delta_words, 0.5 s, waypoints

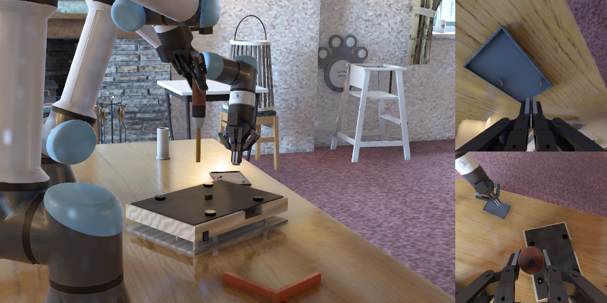R -71 198 1618, 39 89 25, 57 -2 -82, 33. L 34 450 1911, -8 92 -37, 90 -9 -43, 2. Camera 525, 0 22 98, 100 -2 0

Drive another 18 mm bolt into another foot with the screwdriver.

R right 67 up 15 away 86 tipaway 1 close 10 L right 1 up 12 near 36 tipnear 20 ccw 5 tipleft 7 close 2
